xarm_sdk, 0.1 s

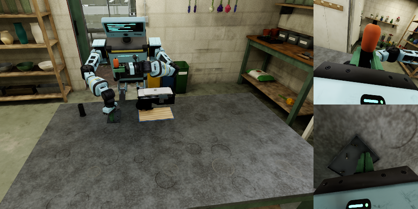R 646 -132 775, 1 0 -100, 86 -51 1, 2. L 590 -71 1137, 10 -100 0, -100 -10 -1, 29. Base. Camera 1752 76 1593, -84 9 -54, 11 99 0
right.set_servo_cartesian([646.2, -131.9, 775.3, 179.7, -0.4, 59.4])
right.set_gripper_position(13)
left.set_servo_cartesian([589.5, -70.6, 1137.1, -57.6, -89.6, 153.1])
left.set_gripper_position(224)
base.move(0.0, 0.0, 0.0)

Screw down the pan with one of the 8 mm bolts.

right.set_servo_cartesian([646.2, -131.9, 779.3, 179.7, -0.4, 59.4])
right.set_gripper_position(0)
left.set_servo_cartesian([589.3, -70.5, 1137.8, -53.7, -89.6, 149.2])
left.set_gripper_position(4)
base.move(-0.1, -0.2, 0.0)
